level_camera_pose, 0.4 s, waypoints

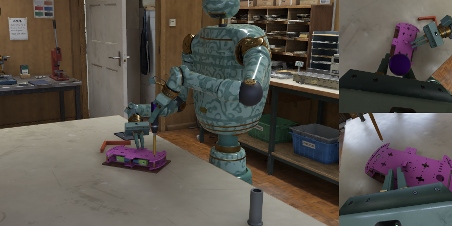R -127 556 1755, 20 56 -81, -97 0 -24, 10. L -61 399 1619, -49 85 20, 36 -1 93, 31. Base. Camera 626, 0 23 97, 100 -1 0
R468639689520556419403500476010 L485600655451585520536499593031 B500500500

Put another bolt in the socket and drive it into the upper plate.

R468640689 L485600655451585520536499593022
